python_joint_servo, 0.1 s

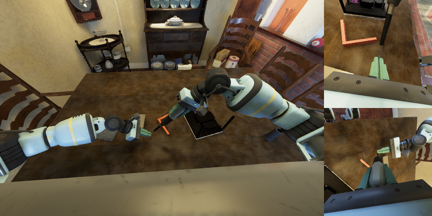R joints 79 43 -61 116 -92 74 -114, 428 -82 248, 1 57 -82, 1 82 57, 33. L joints 77 41 -92 100 98 -35 130, 427 54 69, 0 -72 -69, -100 0 0, 2. Torso joints 474. Base. Camera 145 -5 630, 64 -4 -77, -6 -100 0
right.servo_j([1.380, 0.747, -1.071, 2.016, -1.603, 1.289, -1.990])
right.gripper.move(0.033)
left.servo_j([1.341, 0.723, -1.600, 1.738, 1.709, -0.613, 2.277])
left.gripper.move(0.002)
torso.move(0.474)
base.move(0.000, 0.000, 0.000)

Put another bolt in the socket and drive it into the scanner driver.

right.servo_j([1.378, 0.749, -1.069, 2.019, -1.601, 1.286, -1.991])
right.gripper.move(0.022)
left.gripper.move(0.000)
